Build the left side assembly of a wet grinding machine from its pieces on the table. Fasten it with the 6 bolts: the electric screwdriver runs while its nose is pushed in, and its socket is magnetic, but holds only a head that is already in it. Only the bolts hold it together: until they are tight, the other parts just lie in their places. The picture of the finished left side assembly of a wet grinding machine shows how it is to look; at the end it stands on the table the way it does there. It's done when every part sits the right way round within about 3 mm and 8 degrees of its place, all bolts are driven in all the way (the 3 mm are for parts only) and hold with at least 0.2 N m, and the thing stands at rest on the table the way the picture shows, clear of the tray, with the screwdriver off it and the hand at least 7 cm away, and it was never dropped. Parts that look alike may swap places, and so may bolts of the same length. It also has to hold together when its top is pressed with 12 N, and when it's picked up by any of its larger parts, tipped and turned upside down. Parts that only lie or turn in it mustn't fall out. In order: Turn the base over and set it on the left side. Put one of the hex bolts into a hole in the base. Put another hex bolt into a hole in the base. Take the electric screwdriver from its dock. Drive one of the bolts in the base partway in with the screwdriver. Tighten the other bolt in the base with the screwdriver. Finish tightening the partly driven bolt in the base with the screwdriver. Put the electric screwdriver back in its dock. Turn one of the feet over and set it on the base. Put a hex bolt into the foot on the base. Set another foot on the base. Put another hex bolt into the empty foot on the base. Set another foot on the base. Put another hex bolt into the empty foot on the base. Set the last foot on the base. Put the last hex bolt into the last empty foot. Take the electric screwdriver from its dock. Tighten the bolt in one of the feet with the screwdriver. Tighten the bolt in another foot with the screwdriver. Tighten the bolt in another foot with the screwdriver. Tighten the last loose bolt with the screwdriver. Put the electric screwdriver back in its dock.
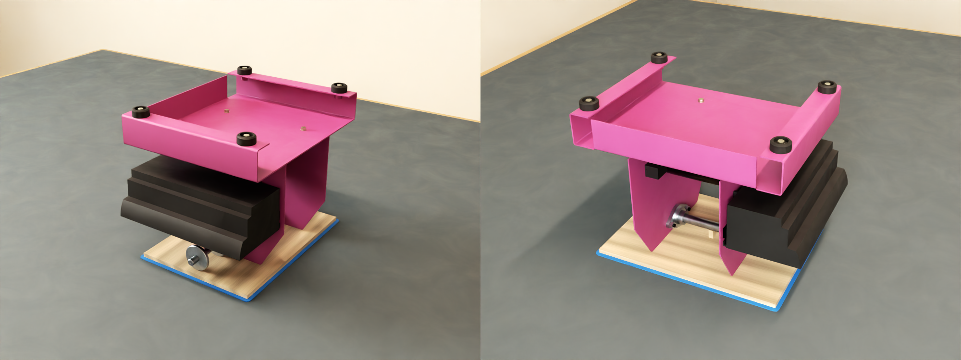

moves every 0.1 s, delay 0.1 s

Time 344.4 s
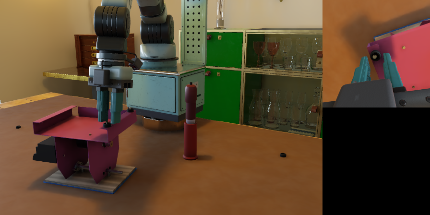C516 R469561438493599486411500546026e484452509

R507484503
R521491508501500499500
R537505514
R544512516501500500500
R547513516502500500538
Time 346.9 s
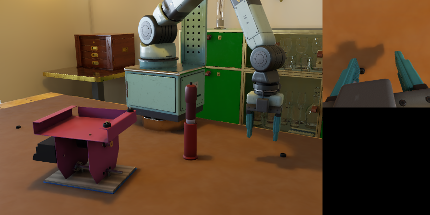C516 R577589478499600498411500546064e549464517

R536516511501500499500
R527519510
R514518505
R506516503
R501511500
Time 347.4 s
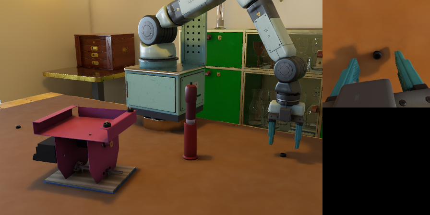C516 R595598484500600499411500546064e560475520

R501505500
R500502500
hold
hold
hold
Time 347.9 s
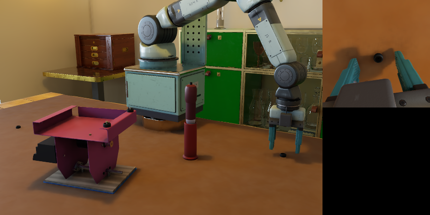C516 R595601484500600499411500546064e560477519

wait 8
R500500500501500500476
R500502501
R500504501500500500500
R500505501
R499505501
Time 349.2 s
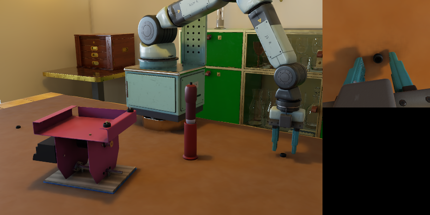C516 R595602485500600500411500546040e560478519

R500505501
R500504501
R500504501
R500505502
R500505502
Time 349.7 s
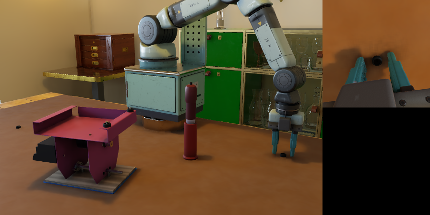C516 R595604485500600500411500546040e561479519

R500504501
R500503500
R500503500
hold
R500502499
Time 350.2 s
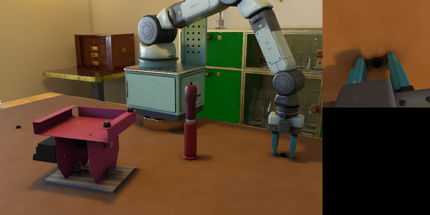C516 R595606486500600500411500546040e562481519

R500502499
R500500500
R499500500
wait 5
R500500500500500500473
hold
hold
hold
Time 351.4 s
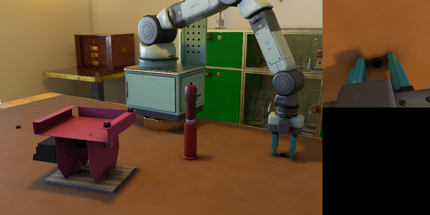C516 R595607486500600500411500546040e562481518

hold
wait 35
R500499500
R498490500
R494478499
R483470497500499500500
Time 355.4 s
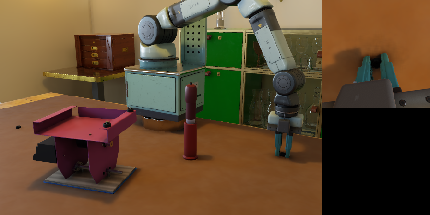C516 R594605486500600500411500546018e561479519

R471469496
R465468495
R464466494500499500500
R463465492
R462466491501498501500
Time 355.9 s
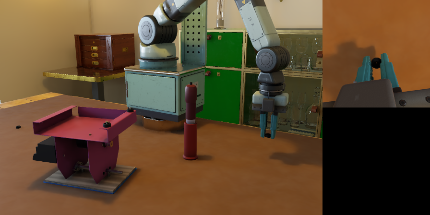C516 R580587483501600499411501545018e549462519

R460467491
R458467491500499500500
R456466491500499500500
R457466491500498501500
R458470490
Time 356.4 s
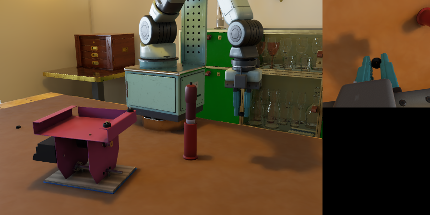C516 R557569478501600500409501542018e530446522

R457474489500499500500
R455477488501499500500
R454480489501498500500
R454483490500498500500
R452486491
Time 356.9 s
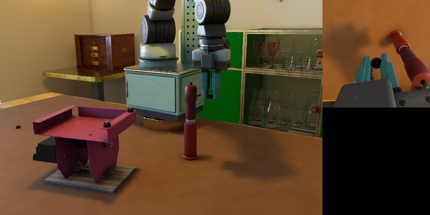C516 R536556473500600500408500540018e514438526

R452488490500499501500
R450489489500498501500
R449490488500498500500
R448492490500498500500
R448495491
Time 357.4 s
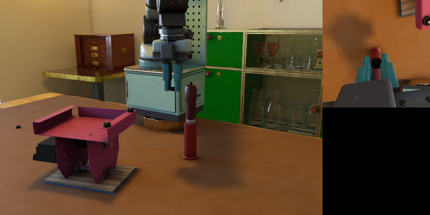C516 R506548466500600500407500537018e501435527

R450498491500499501500
R447499490500499501500
R447499490500498500500
R449501491
R447504489500499500500
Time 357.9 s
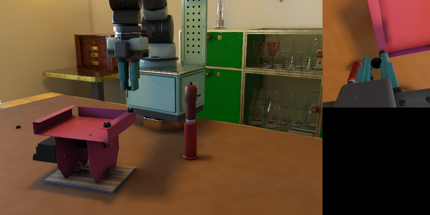C516 R478546461500600500406500534018e488438524

R449505488500499500500
R450505488499499501500
R450506489499498501500
R449509491
R449510492500499500500
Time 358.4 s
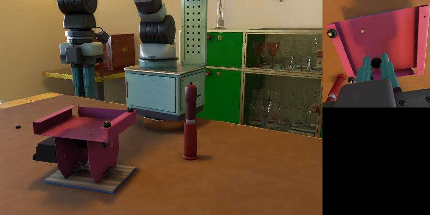C516 R449549454500600500405500531018e474446518

R450510493
R455510493
R463511493499499501500
R476514495
R490515498
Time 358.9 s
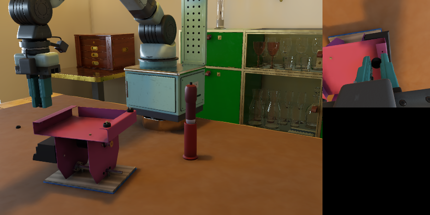C516 R424555450500600500404500530018e460459513

R497511499500500500500
R500505499
hold
R501500500
hold
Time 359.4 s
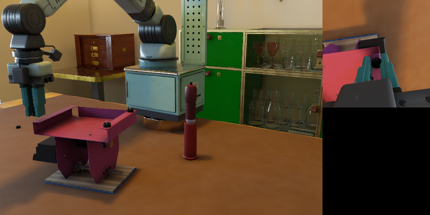C516 R421559449500600500404500529018e458463512

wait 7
R501501501
R502502502
R501504503
R501504503
R501505503
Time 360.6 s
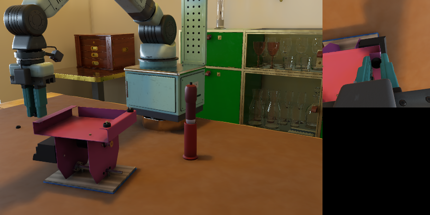C516 R422560450500600500404500529018e458462512

R502505502
R501504502
R501503501
R500503500
hold
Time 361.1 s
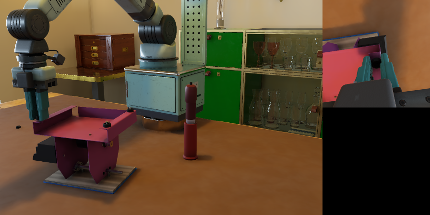C516 R423562451500600500404500529018e458462512

R500501500
R500502500
R500502500
R500500500
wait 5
R500500500500500500515
R500500500500500500512
hold
